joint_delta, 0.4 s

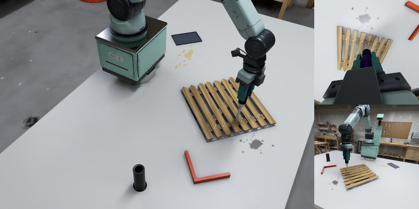R joints 1 46 -5 89 5 46 9, 541 -75 185, 0 0 -100, -29 -96 0, 29. Camera 681 -920 958, -36 59 -72, 85 52 0

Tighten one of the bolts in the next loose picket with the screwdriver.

R500493500515500491500471
